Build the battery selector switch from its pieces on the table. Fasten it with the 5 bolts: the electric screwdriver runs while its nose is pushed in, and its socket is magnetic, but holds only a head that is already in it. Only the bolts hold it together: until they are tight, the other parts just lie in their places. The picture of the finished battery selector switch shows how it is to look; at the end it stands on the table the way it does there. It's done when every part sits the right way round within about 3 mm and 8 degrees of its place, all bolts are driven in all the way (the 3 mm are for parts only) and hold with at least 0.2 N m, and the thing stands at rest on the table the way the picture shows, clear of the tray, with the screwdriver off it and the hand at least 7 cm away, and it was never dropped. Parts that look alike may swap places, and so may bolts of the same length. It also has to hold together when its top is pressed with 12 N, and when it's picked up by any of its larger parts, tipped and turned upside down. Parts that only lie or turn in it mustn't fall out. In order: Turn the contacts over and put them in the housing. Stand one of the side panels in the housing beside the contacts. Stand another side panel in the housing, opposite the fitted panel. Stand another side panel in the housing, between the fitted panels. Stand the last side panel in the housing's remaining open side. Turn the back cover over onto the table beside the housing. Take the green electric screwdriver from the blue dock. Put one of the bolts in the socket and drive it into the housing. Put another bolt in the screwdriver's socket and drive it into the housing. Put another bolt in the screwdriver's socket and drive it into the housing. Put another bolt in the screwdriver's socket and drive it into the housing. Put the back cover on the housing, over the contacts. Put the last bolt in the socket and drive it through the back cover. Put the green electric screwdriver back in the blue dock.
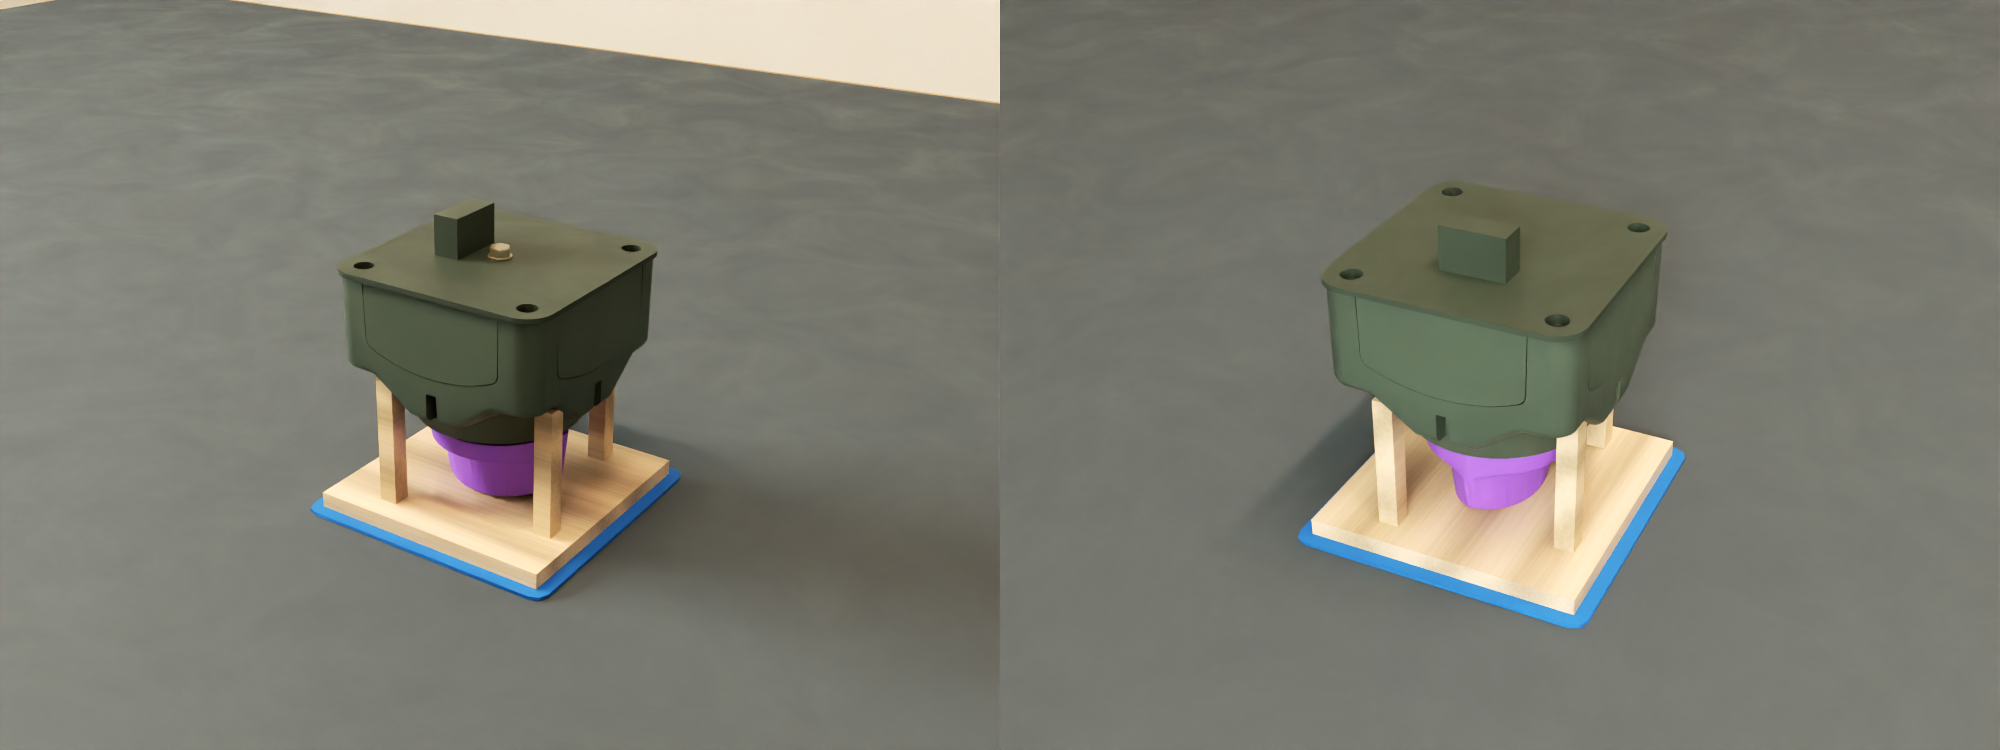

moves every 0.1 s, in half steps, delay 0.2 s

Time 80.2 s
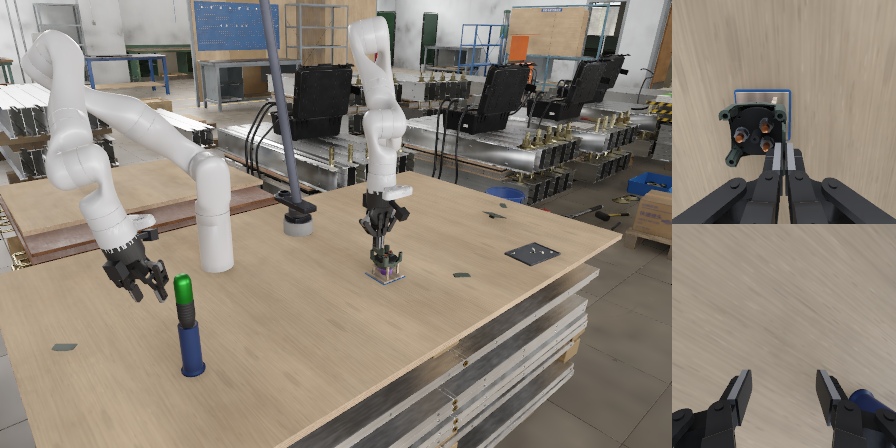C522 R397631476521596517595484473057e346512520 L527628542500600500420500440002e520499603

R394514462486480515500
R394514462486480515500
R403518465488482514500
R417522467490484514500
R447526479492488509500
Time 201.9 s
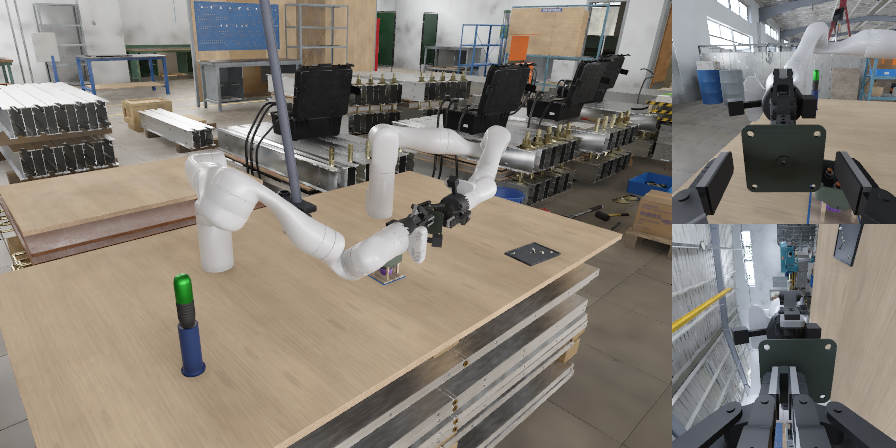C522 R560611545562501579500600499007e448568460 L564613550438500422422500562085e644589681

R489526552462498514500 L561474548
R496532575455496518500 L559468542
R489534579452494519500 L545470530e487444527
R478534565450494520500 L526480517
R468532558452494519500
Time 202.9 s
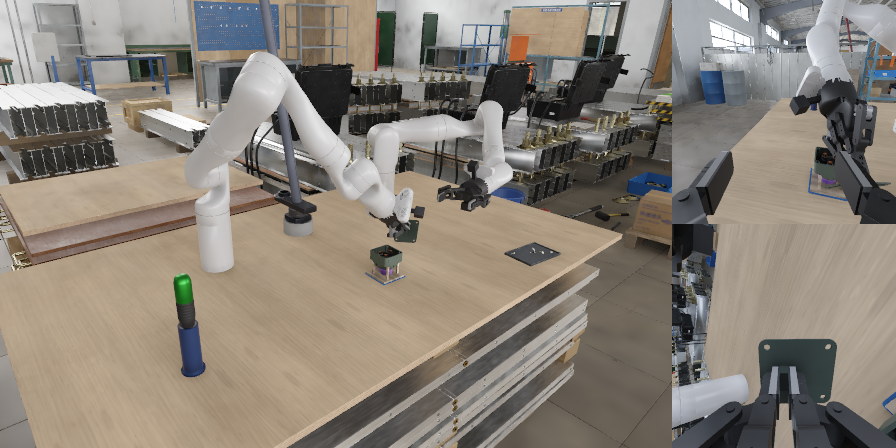C522 R548625568546565560480574435007e462517493 L580606564438501422422500562085e639570696

R467518527467492516500
R465518523469492516500
R466516519472490517500
R465518515474490517500
R460518512472490517500
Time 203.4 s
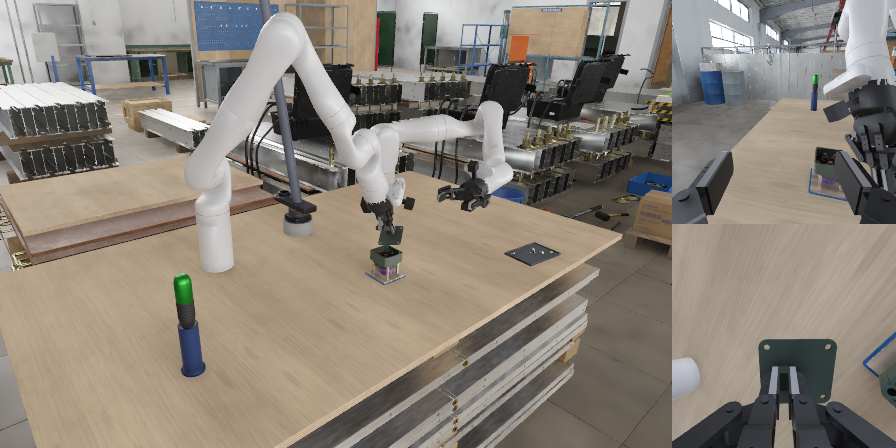C522 R539630574533585542477550417007e469498530 L580606564438500422422500562085e639570696

R451522511471490520500
R444522507469490520500
R435526501469488522500
R427526495469488522500
R430530490473490521500
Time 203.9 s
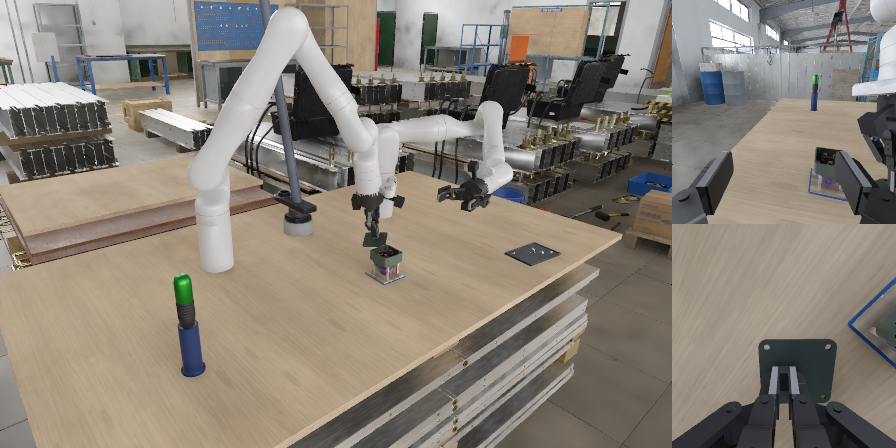C522 R527636577515597519480522404007e469494557 L580606564438500422422500562085e639570696

R450538493479492515500
R471542494488496510500
R486542496495498506500
R497534497
R500526500
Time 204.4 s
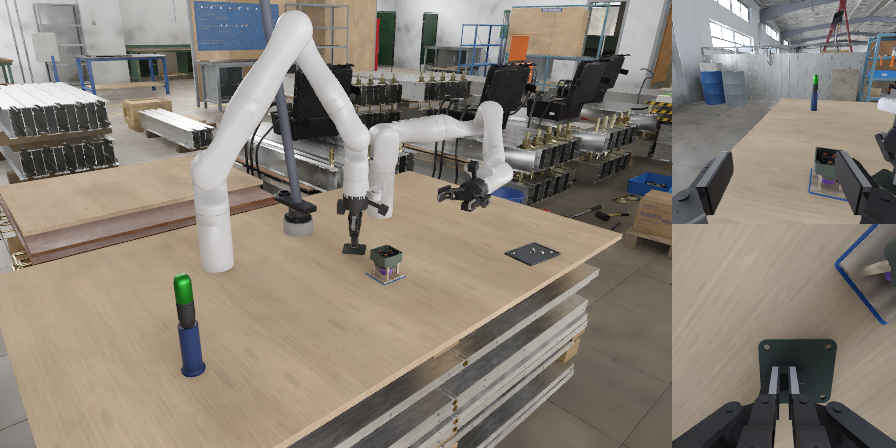C522 R513644576500600500486500401007e471497574 L580606564438500422422500562085e639570696

R501516502
hold
hold
R500504500
hold
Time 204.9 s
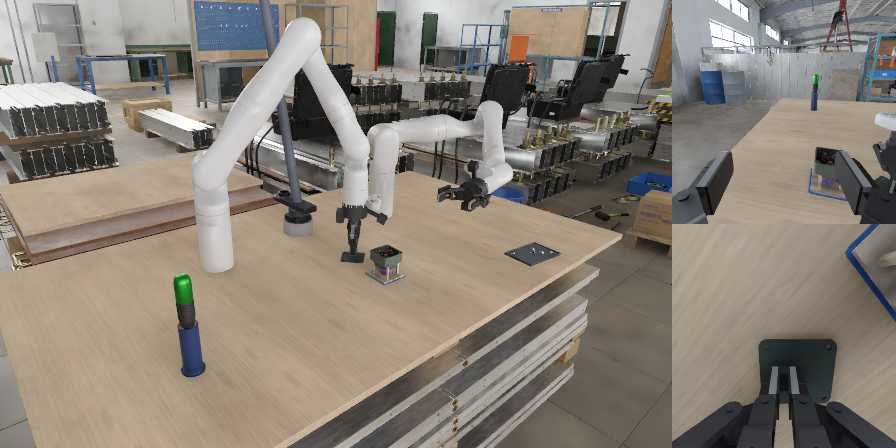C522 R512650576500600499486499401007e476500574 L580606564438501422422500562085e639570696

hold
R500504500500500500514
R500504500500500500511
hold
hold
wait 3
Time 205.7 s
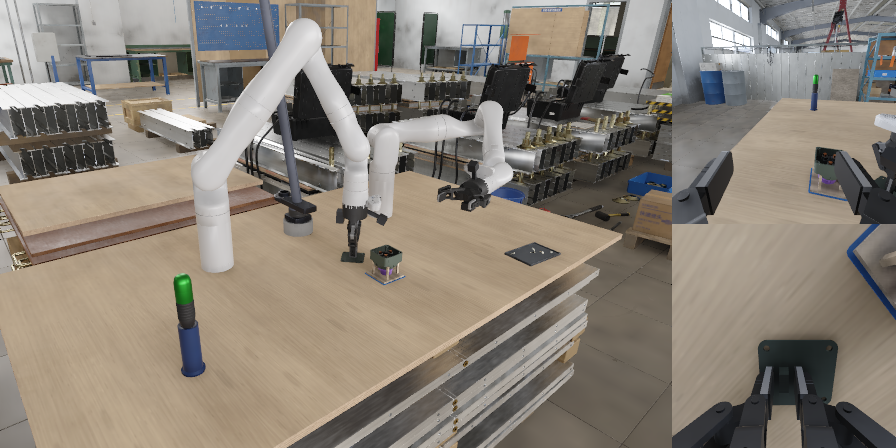C522 R512650576500600499486499401018e476500574 L580606564438500422422500562085e639570696

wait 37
R500494500
R500482500
R501466497500500500540
R495450489500500500540
R482442476500500500540
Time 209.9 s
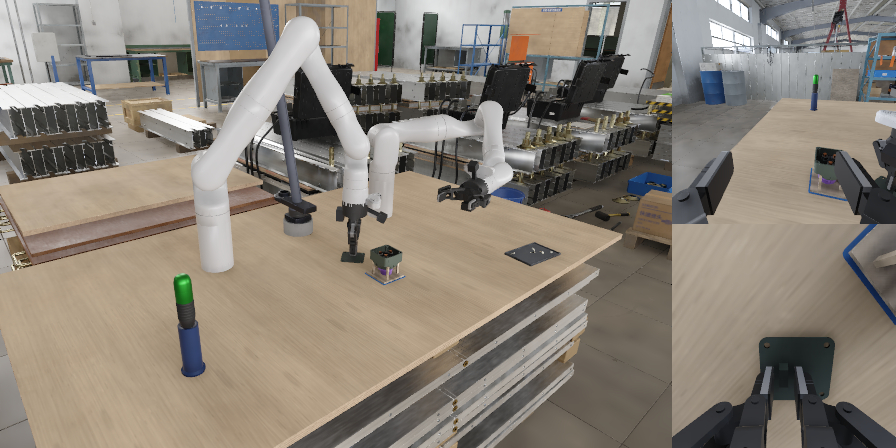C522 R512648576500600499486499401018e475499574 L580606564438500422422500562085e639570696

R463450449500500500540
R448462426500500500523
R438466415e443466457
R440462416
R440462416
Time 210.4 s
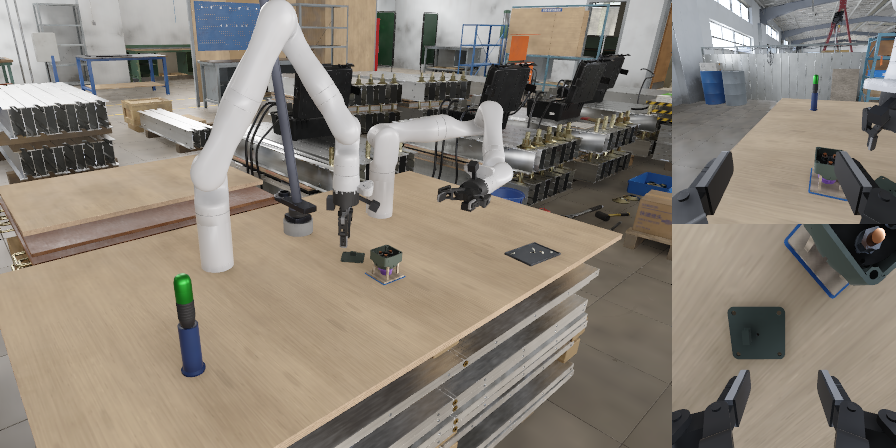C522 R505636565500600499486499401059e462490567 L580606564438500422422500562085e639570696

R441462418
R440464416
R444464415
R444466415
R446468414
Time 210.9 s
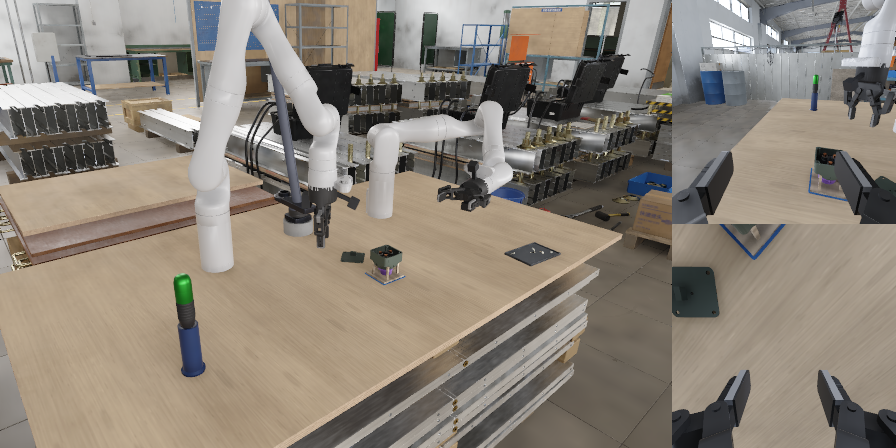C522 R490626543501600500487500401060e444482556 L580606564438500422422500562085e639570696

R445468410
R445468410
R444468408
R443470411
R442468413
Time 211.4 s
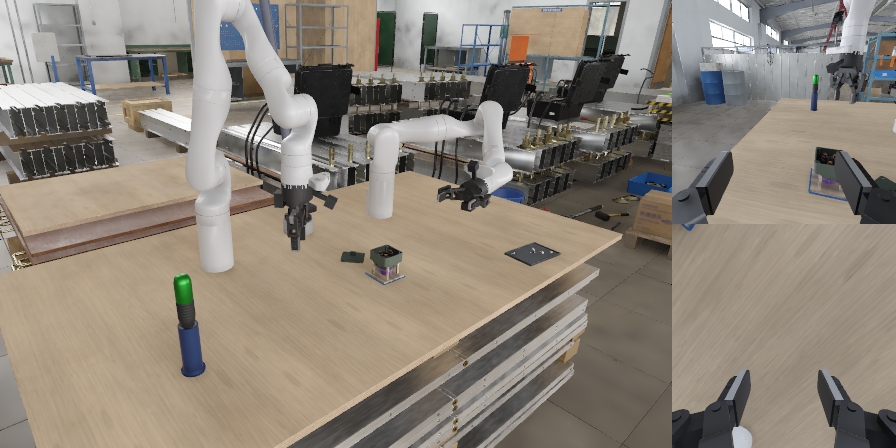C522 R474616517501600500487500401060e431479551 L580606564438500422422500562085e639570696

R440468414
R442468413
R442468415
R440468416
R440468414
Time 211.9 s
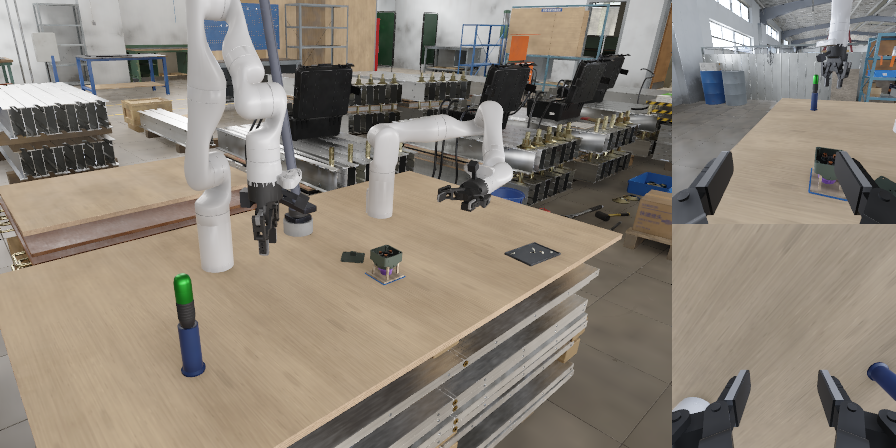C522 R458607494501600499487500401060e426479548 L580606564438501422422500562085e639570696

R440468416e519508467
R440466416
R440466416
R440468414
R442468413
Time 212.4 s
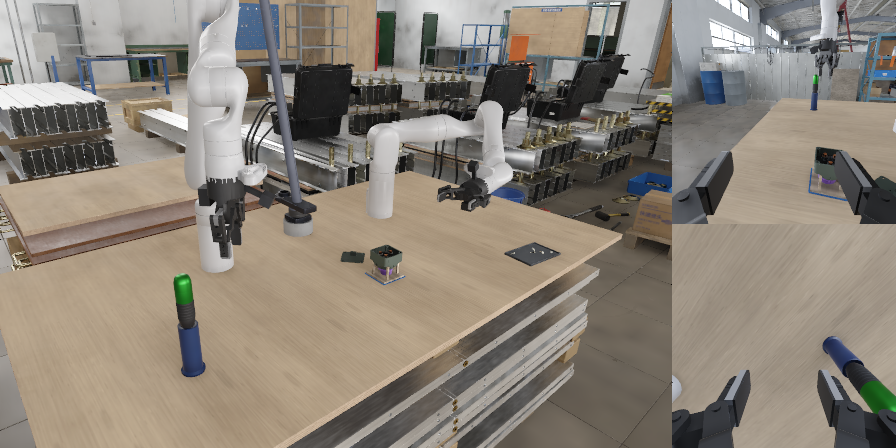C522 R443598471500600499487499401060e429480540 L580606564438501422422500562085e639570696

R444472413
R448486422
R460502439
R479518467
R495524489500500500500
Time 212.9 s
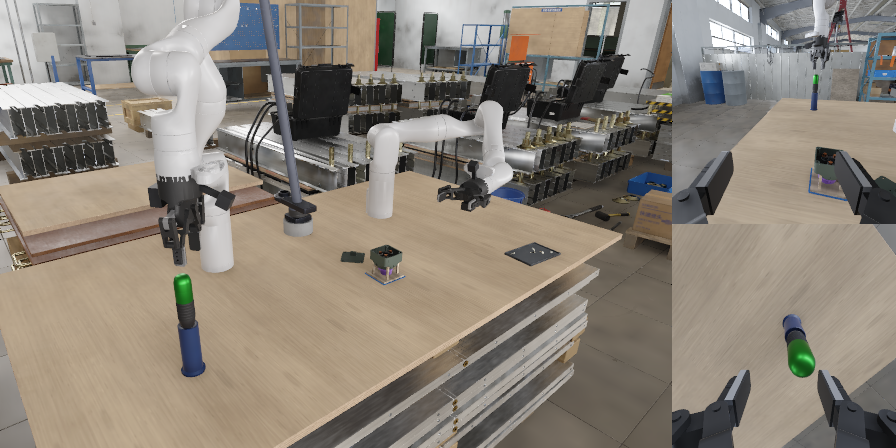C522 R428592449500600500486500401060e432485525 L580606564438501422422500562085e639570696

R500518500
hold
hold
hold
hold
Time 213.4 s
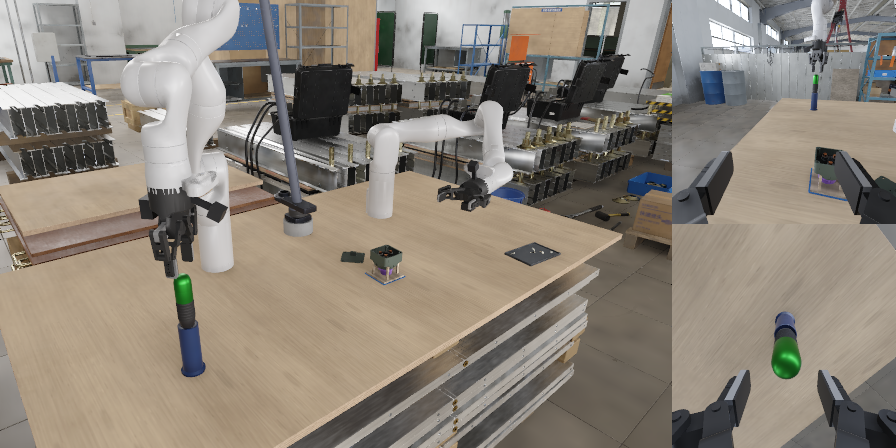C522 R426595446500600500486500401060e432487519 L580606564438501422422500562085e639570696

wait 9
R500504500
R500512500
R499524498
R501536496
R501544497499500498500
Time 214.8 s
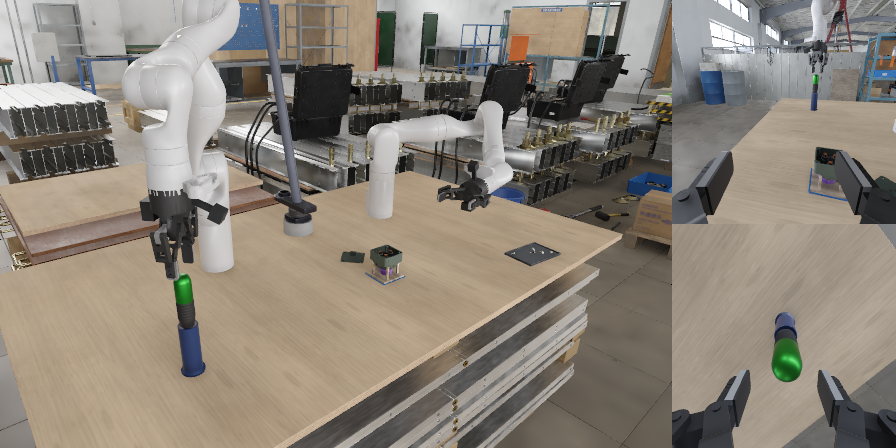C522 R427597446500600500486500401060e432487519 L580606564438500422422500562085e639570696

R499548498
R497544497e511512482
R499536498
R501520497
hold
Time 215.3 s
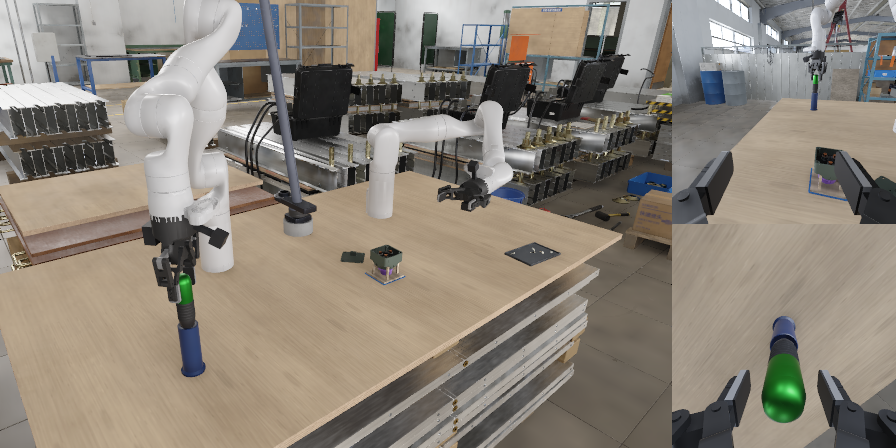C522 R426608446501600500486500401060e434490514 L580606564438501422422500562085e639570696

R500502500
R500500500500500500460
R500500500500500500460
R500500500500500500460
R500500500500500500460
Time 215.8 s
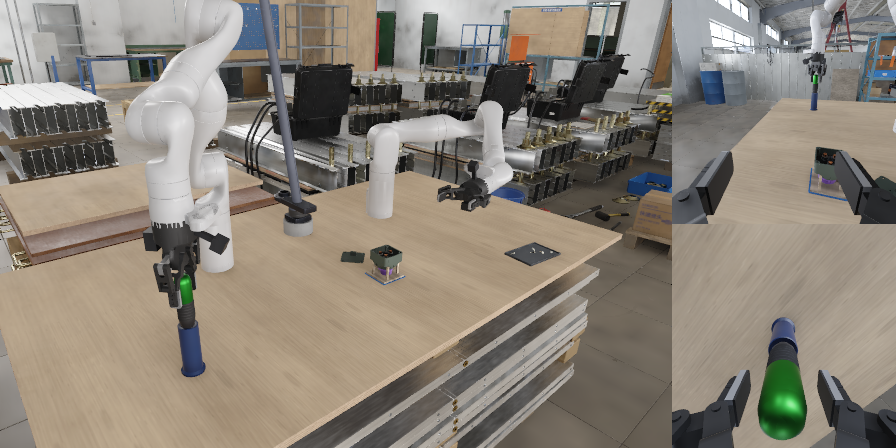C522 R427610445501600500486500401059e435491513 L580606564438501422422500562085e639570696

R500500500500500500490
R500500500500500500490
R500500500500500500490
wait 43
R500494500 L505500503502500499460
R500482500 L514504506507500496460
R501460502 L532508509515500487460
R502434499 L550514514523500480460
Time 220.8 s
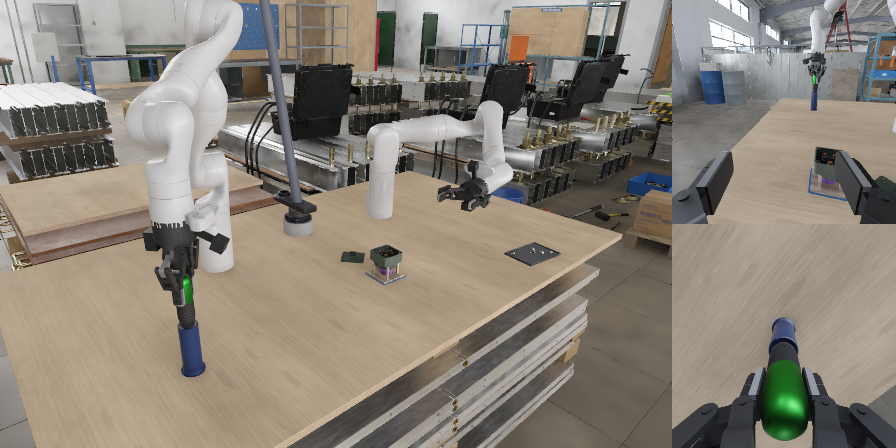C522 R427610446501600500486500401032e435491513 L581606564438501422422500562085e639569696

R501418497 L566518517530500476460
R501410497 L578524522537500472500
R500410500500500500500 L585524524540500469500
R501408502 L587524525542500466500
R514420512500502500500 L586524526542500466500
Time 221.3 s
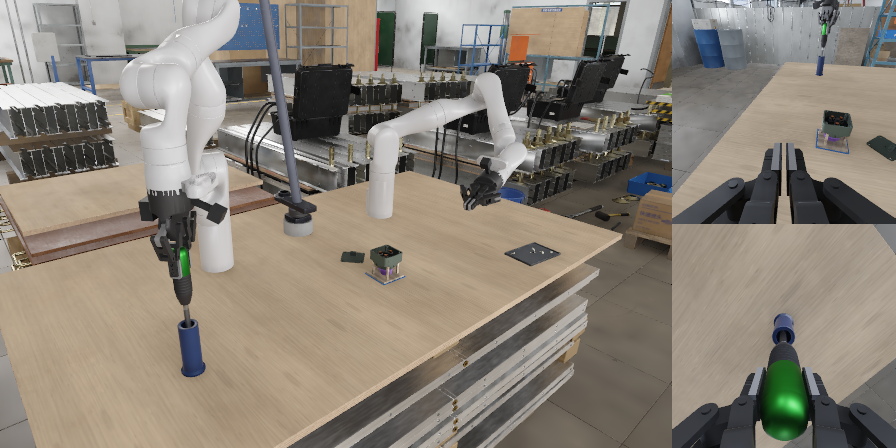C522 R427596446501600500486500401032e432487519 L593609568440525424421499562004e632541691

R546448532500504500500 L586524526542500466500
R576476550500506500500 L588524527542500466500
R590494560501508502500 L587524530542500466500
R592500561500510500500 L589524529542500466500
R596502565502510499500e512492545 L589526529542500468500
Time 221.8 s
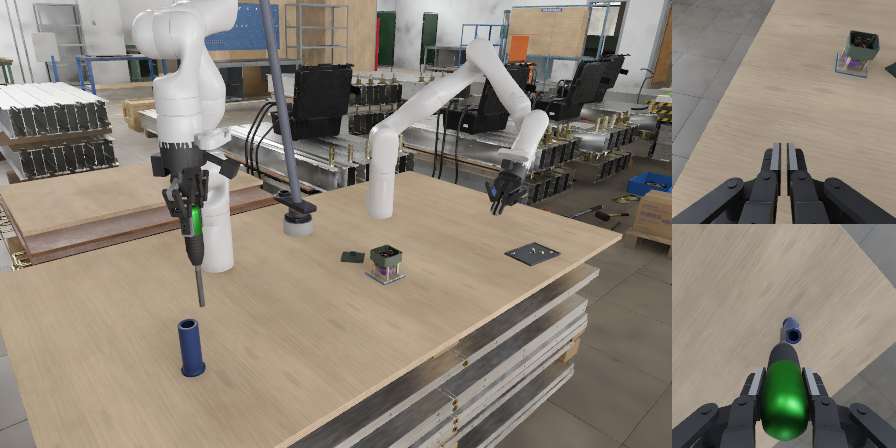C522 R435577452501600499483499401032e430483529 L618616576456570444421499561005e619513674

R596500565502508499500 L590524526544500465500
R595500563500508500500 L591522528544500465500
R590498560500510500500 L586518526540500467500
R588496561502510499500 L579520526537500470500
R589496562502508499500 L562518518532500473500
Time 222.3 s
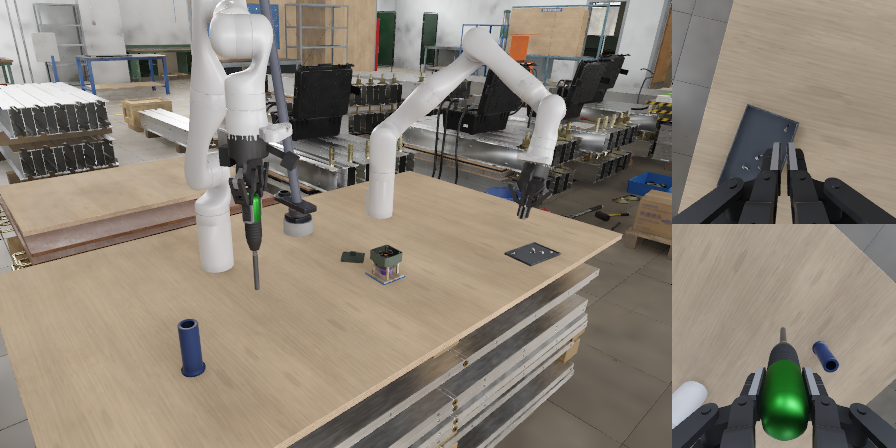C522 R460577469500600499475499403032e432481541 L641622584480595475420499560005e611506652

R592496559500508500500 L544516514523500480500
R592498559500508500500 L527508506515500487500
R592500561500510500500 L511506503
R593500563500510500500
R593498563500508500500
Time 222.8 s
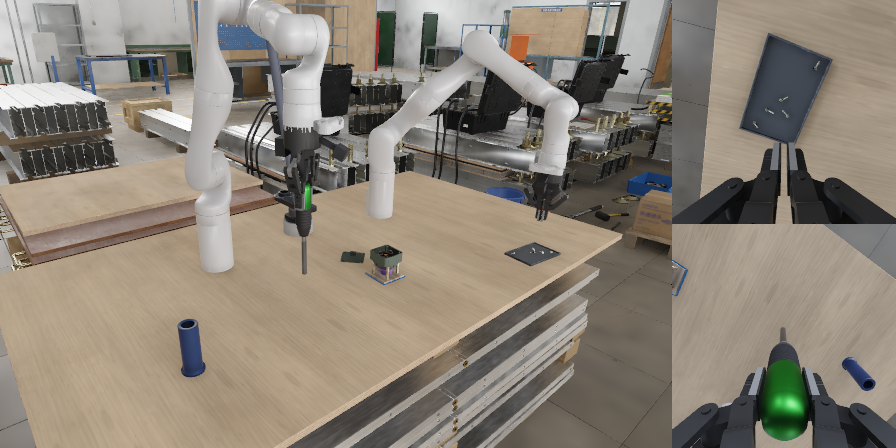C522 R481577484500600499467499406032e435481545 L656625589499600498420500560005e608507638

R590498562500508500500
R589500564500508500500e547512515 L500500500
R591502564500510500500
R592500561501510497500
R587500559502508499500
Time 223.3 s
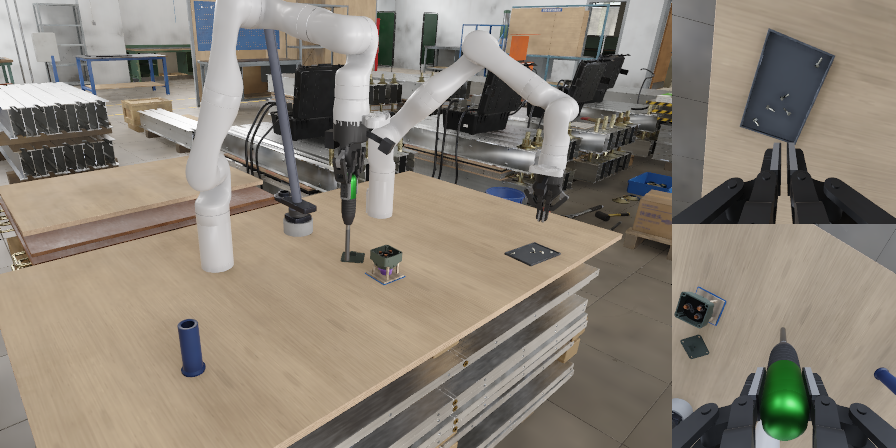C522 R508577502500600499458499409032e446483548 L656626589500600500420500560005e608507637

R579500551500508500500
R566500542500506500500
R547500529499504498500
R529500518
R513498507499502498500
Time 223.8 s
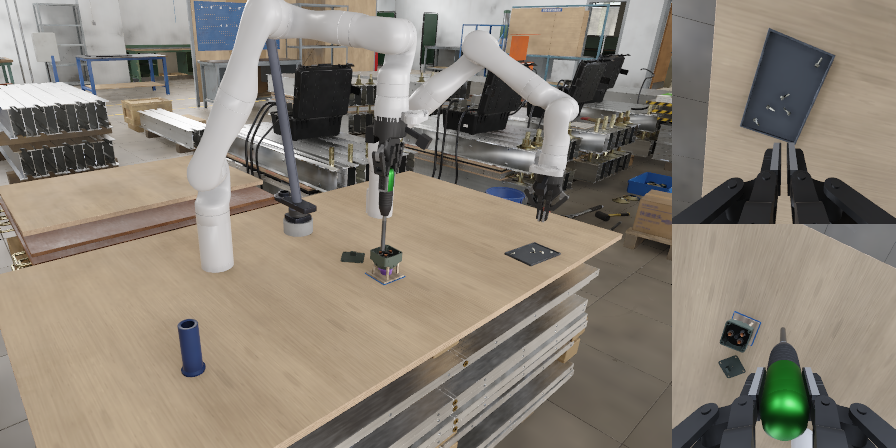C522 R528577516499600499452499413032e459489551 L656626589500600500420500560005e608507637

hold
hold
hold
R500498500
hold
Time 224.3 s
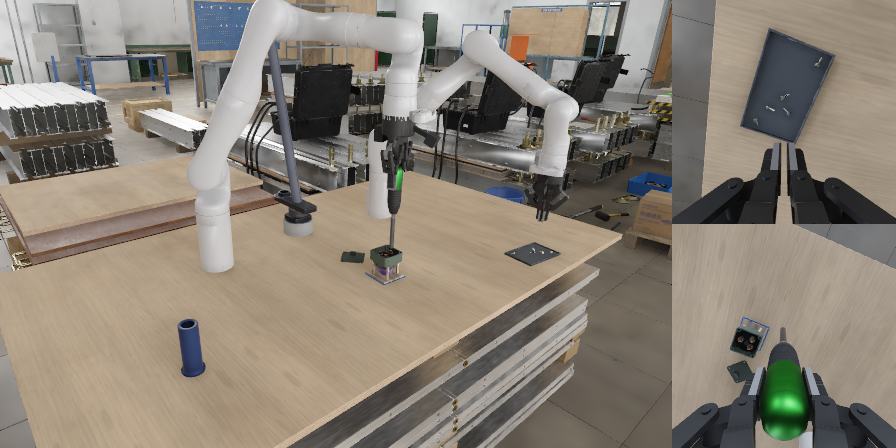C522 R533578520500600499450499413032e461490552 L656626589500600500420500560005e608507637

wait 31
L497502499500492500500
L497506499500482500500
L495510497500468500500
L495512497500458500500
L492514496500452500500
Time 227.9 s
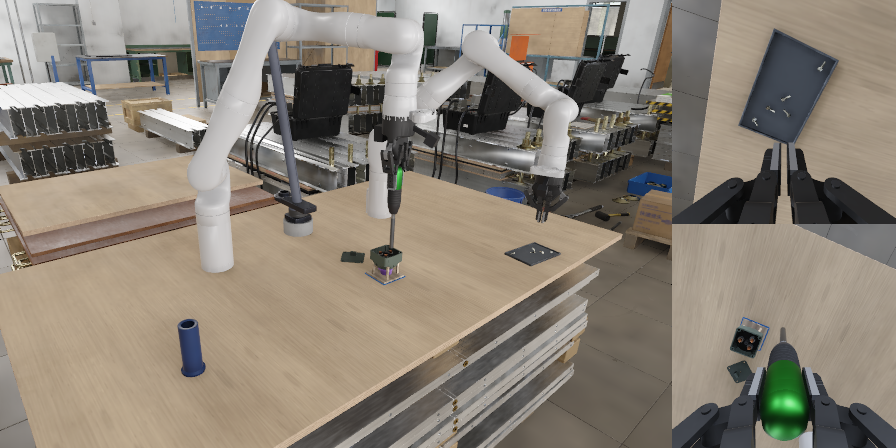C522 R533578520500600499450499413032e461490552 L656627589500600500415500552005e607507636

L494514494500450500500
L492516494501450502500
L492516496501450502500
L493518498500452500500
L494516495500452500500
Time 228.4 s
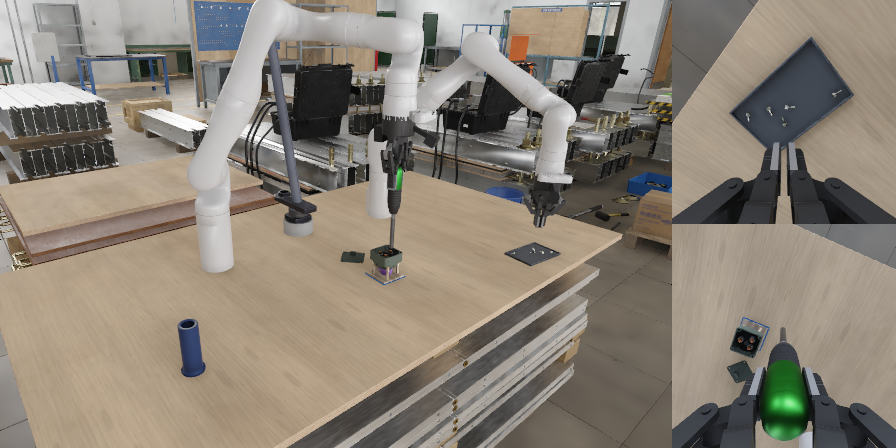C522 R533577520500600499450499413032e461490552 L654630587499600500401499515005e606507631

L494516495500450500500
L494516495502450499500
L492516494502452499500
L492516494500452500500
L494516495500450500500
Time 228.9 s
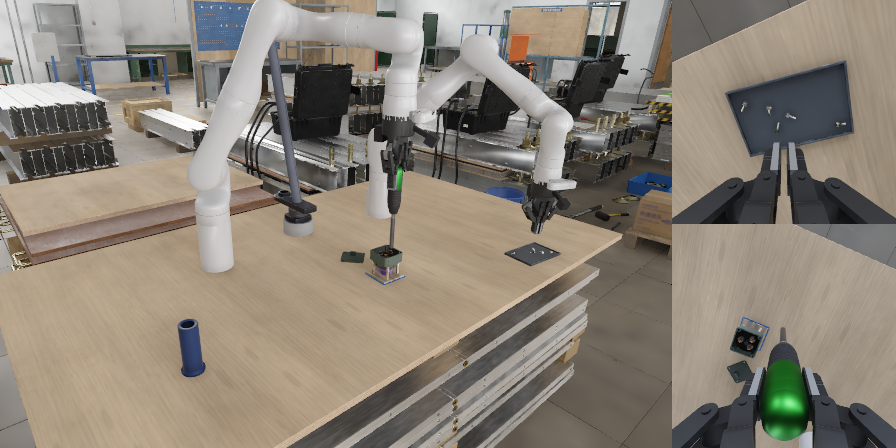C522 R533578520500600499450499413032e461490552 L652635586499600500407499465005e604508625

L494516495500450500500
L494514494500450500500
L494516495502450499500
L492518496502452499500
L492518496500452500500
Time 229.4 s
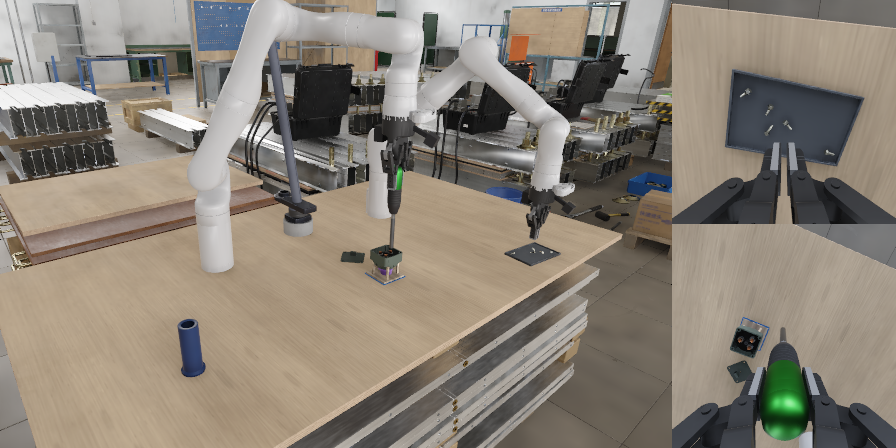C522 R533578520500600499450499413032e461490552 L651639585499600500429499429005e601510620

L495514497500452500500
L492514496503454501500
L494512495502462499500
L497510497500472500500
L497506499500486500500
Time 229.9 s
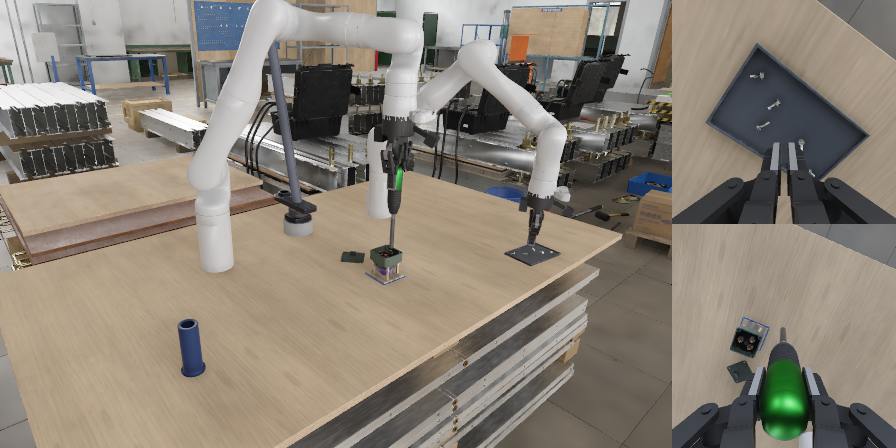C522 R533578520500600499450499413032e461490552 L649643583498600500470500404005e599512613

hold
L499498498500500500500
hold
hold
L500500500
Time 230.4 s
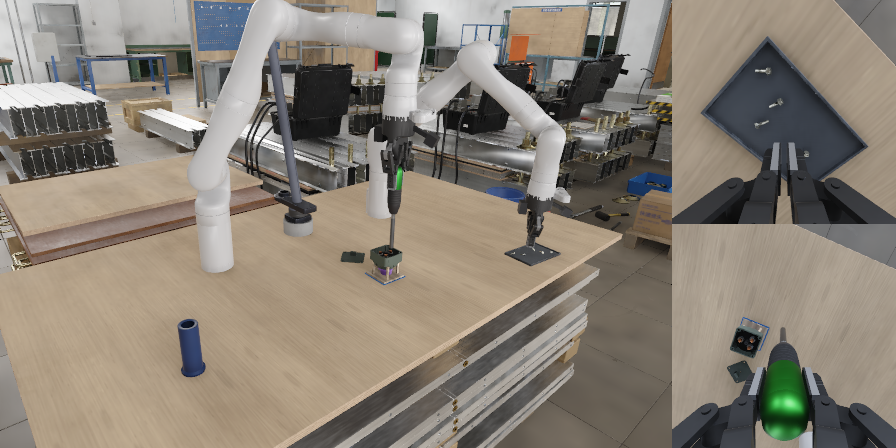C522 R533578520500600499450499413032e461490552 L649644583498600500480500402005e598513611

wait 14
L500496500
L498486501
L499470503500506500500
L495456504499514498500
L492448507499524498500
L487450510500536500500
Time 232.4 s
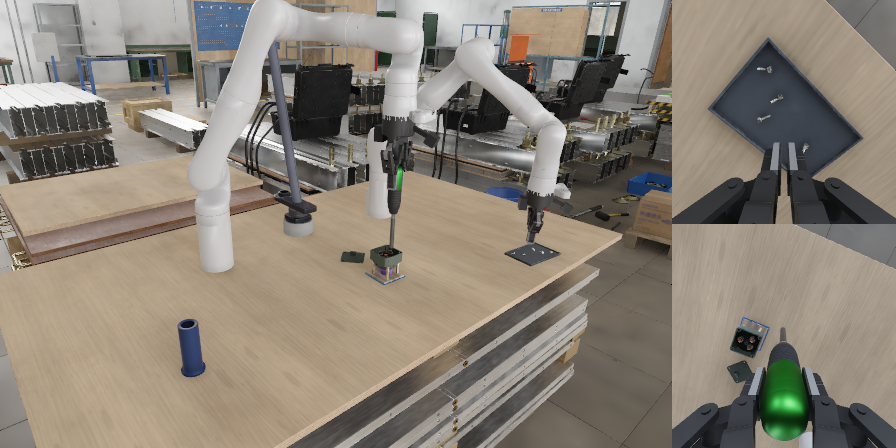C522 R533578520500600499450499413032e461490552 L648640583498600500477500403005e597511612

L485456513500540500500
L485460511499540498500
L488468510499534498500
L492480507500522500500
L495490504501512502500
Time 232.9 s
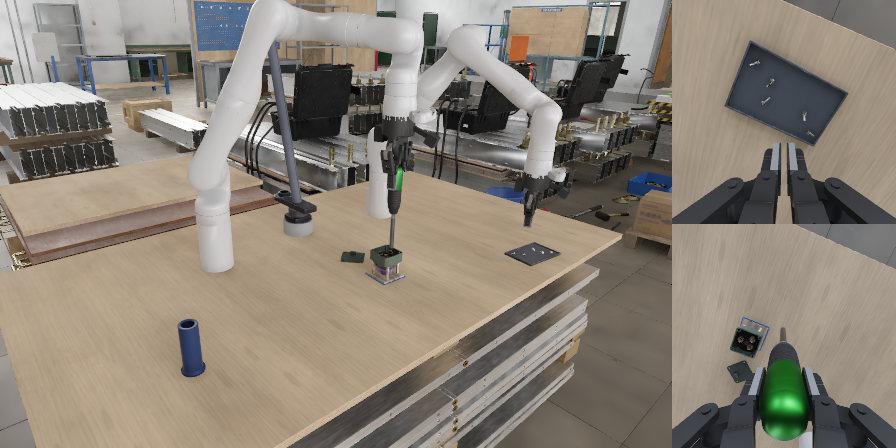C522 R533578520500600499450499413032e461490552 L645629586500600500449500414005e592502620

hold
L503498501
hold
hold
hold
hold
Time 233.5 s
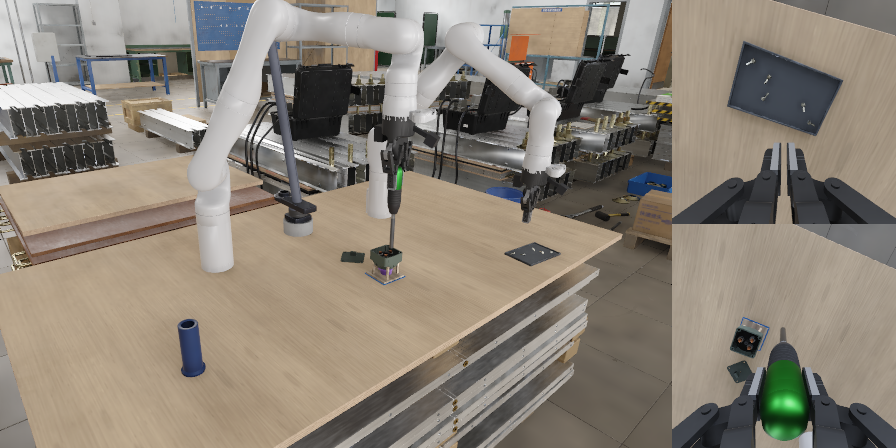C522 R533578520500600499450499413032e461490552 L644626587500600500440500420005e591500623

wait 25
L499508496501498502500
L496518493504496505500
L491538486508492512500
L488552476512488517500
R500498500501500502500 L486562475513486521500
L486560475513486521500
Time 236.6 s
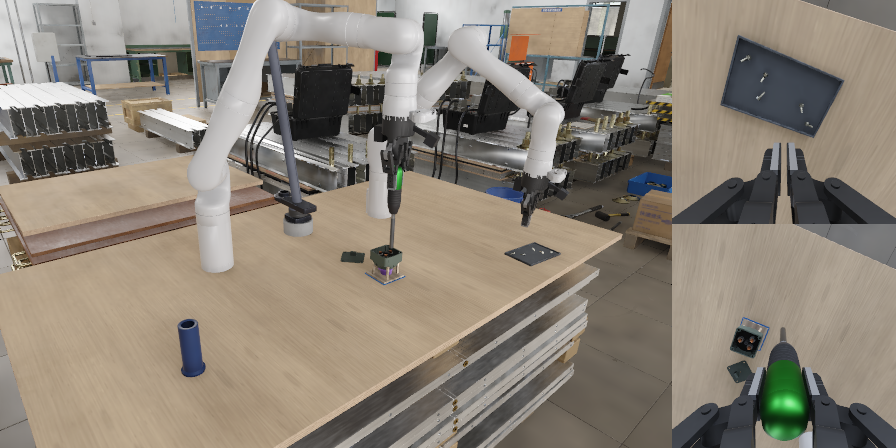C522 R533578520500600499450499413032e461490552 L643630585496600502443499418005e594504619

L490546482511488515500
L491530486507492510500
L498514492
hold
hold
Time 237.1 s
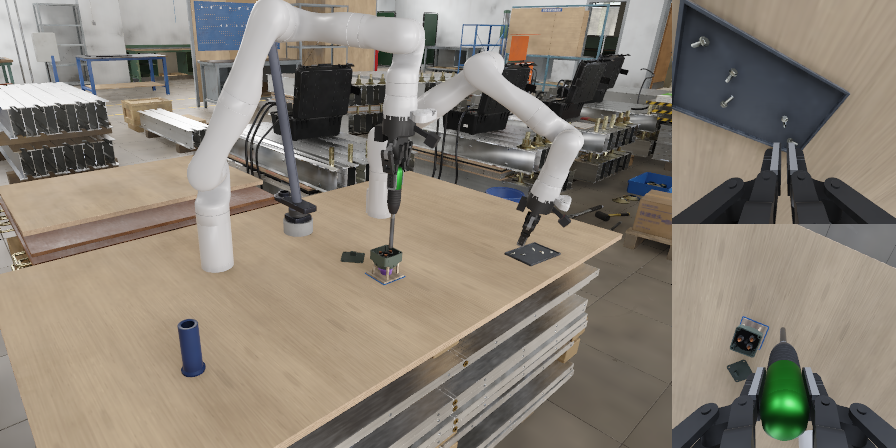C522 R533577520500600499450499413032e462490552 L640643579479597511452500412005e604520608

hold
hold
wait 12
L500502500501500502500
L500506500504500505500
L503510501505500511500
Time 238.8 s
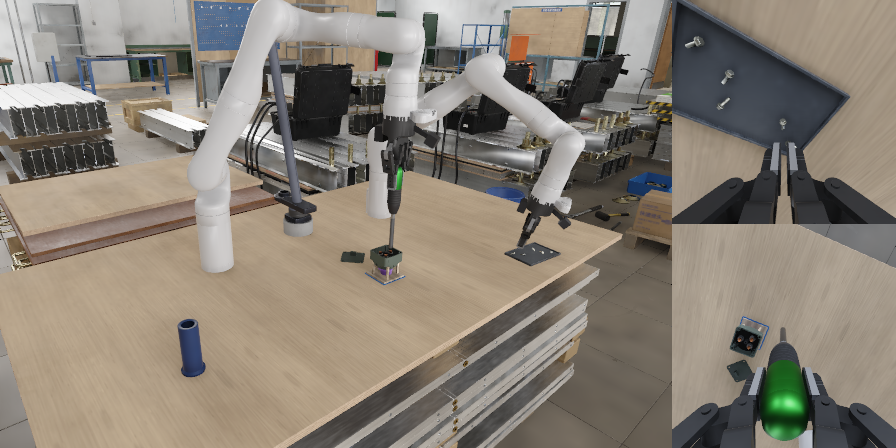C522 R533577520499600499450499413032e462490552 L640643579479597511453500412005e604521608

L503516501509500514500
L503518501509500516500
L499520498506502513500
L503516501
L501512502501500502500
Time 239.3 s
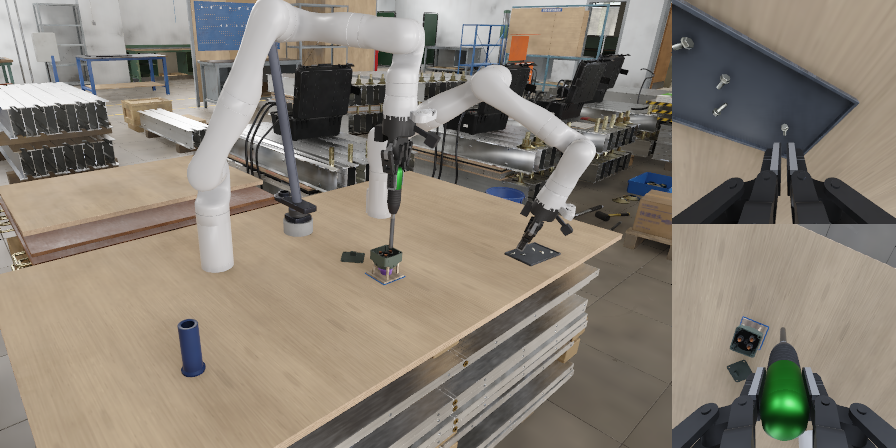C522 R533577520500600499450499413032e462490552 L640646579470594516452500412005e610530605

L500510500500500500500
L500508500498500492500
L497504499493500485500e470460499
L497504499488500481500e453444498
L498504501487500477500e445440498
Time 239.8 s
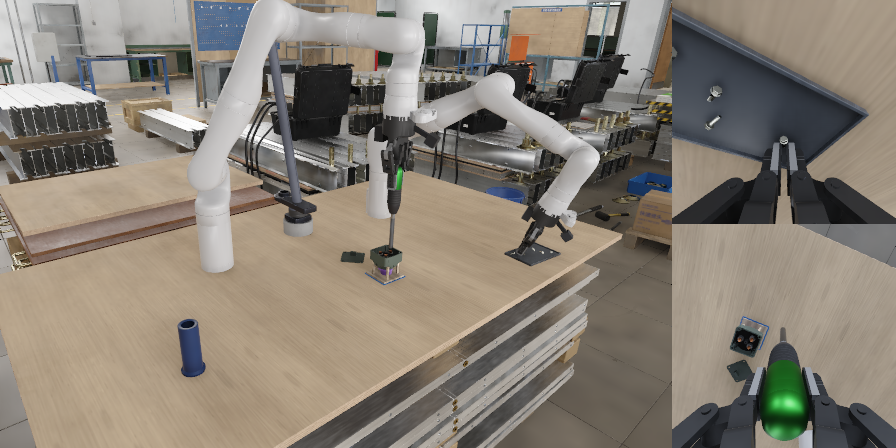C522 R533577520499600499450499413032e462490552 L641649579469594517452500412005e611533604

L498506501485500473500e441442498
L498508501485500473500e444450494
L500508500489500478500
L501508502493500485500
L502506499496500493500
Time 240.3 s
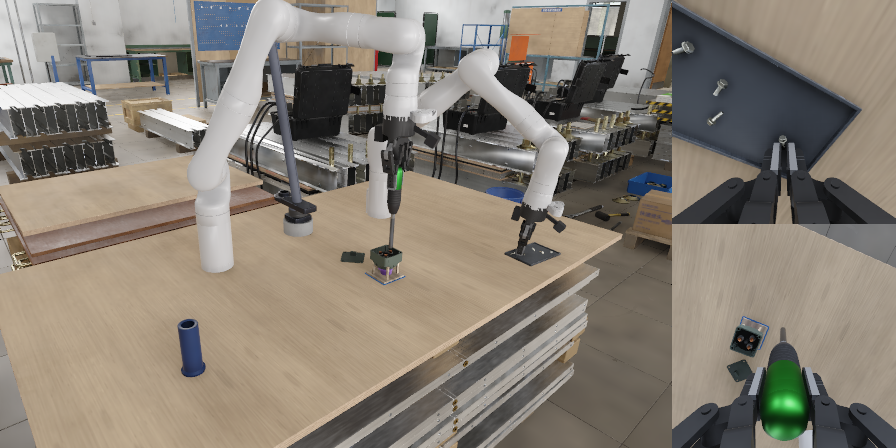C522 R533577520499600499450499413032e462490552 L640650580491600504452499412005e597517604

L506504498
L507504496500500500500
L510502497502500499495
L508502498
hold
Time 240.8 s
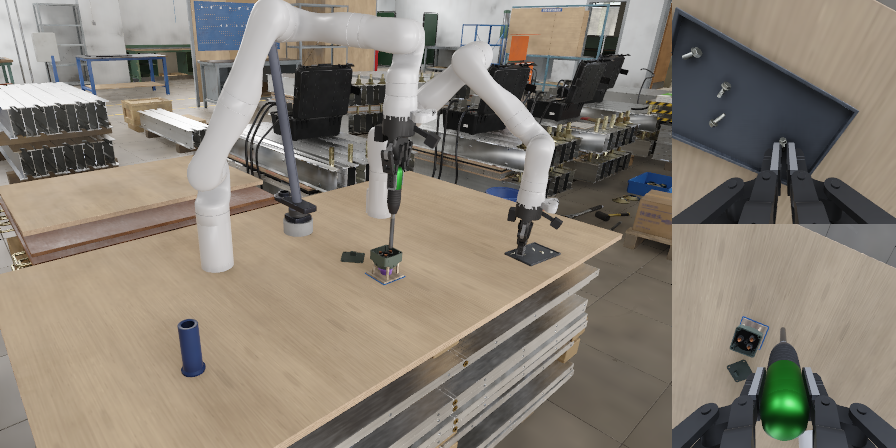C522 R533577520499600499450499413032e462490552 L641650579499600500452500412005e594514605

hold
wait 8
L500498500
L500484500
L492472494497506503500
L475464481492520509500
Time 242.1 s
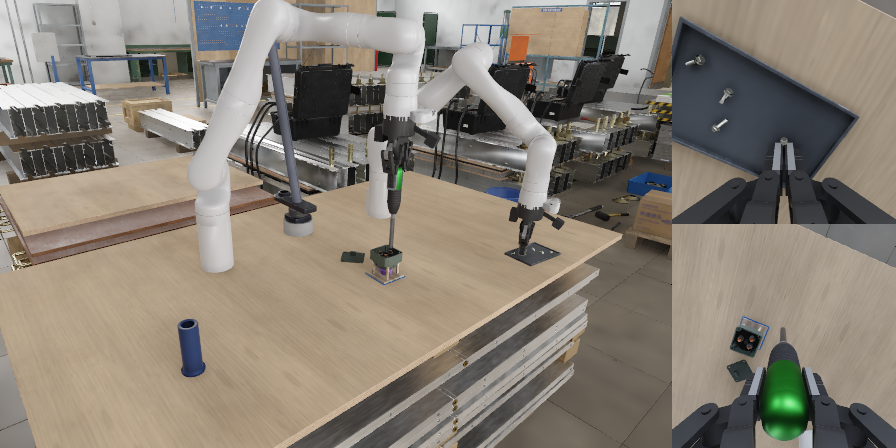C522 R533577520499600499450499413032e462490552 L642650579499600501452500412002e594514604

L456472472490532516500
L443478465487540519500
L441484464483542520500
L435488466479544521500
L435490466477544520500
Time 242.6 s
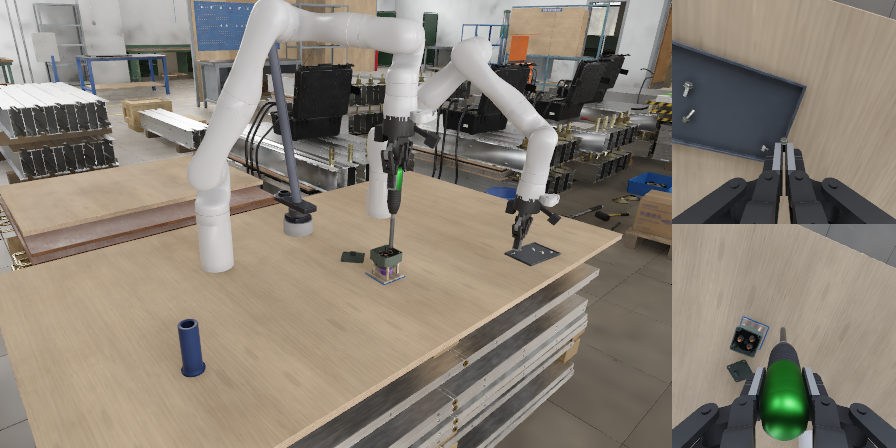C522 R533578520500600499450499413032e462490552 L634643574490599495435490424002e594510610

L437490465474544518500
L437492465474544518500
L437492467474542517500
L437490465471540515500
L437490465469540514500e531516520
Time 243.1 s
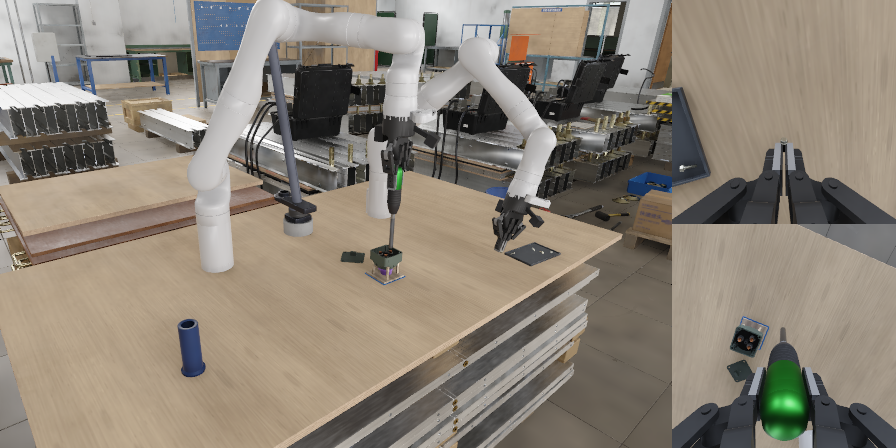C522 R533578520500600499450499413032e462490552 L617640564470594484415465461002e602511618

L437492465466540513500
L434490464464538513500
L437486465464536511500
L437488465464536511500
L437490465461534510500
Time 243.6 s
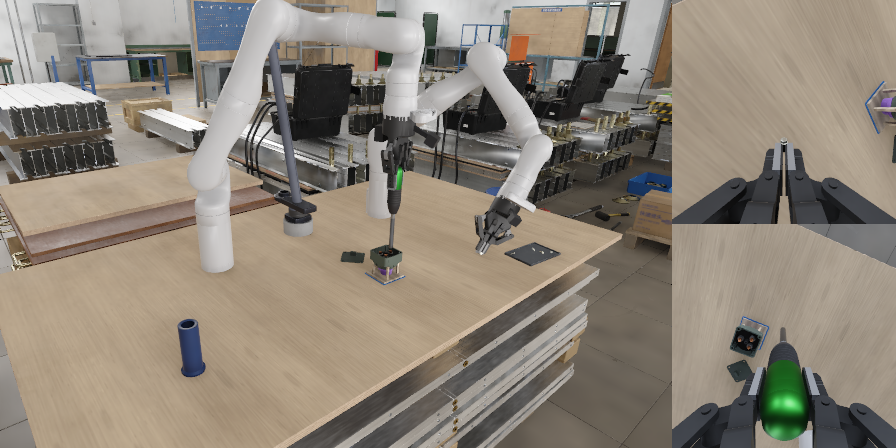C522 R533577520500600499450499413032e462490552 L600637555452583473413451506002e610515624

L437492467461534508500
L437490467458532507500
L439486465456530507500
R500500500501500497500 L439488465456528507500
R499504498502500493500 L437490465456526505500
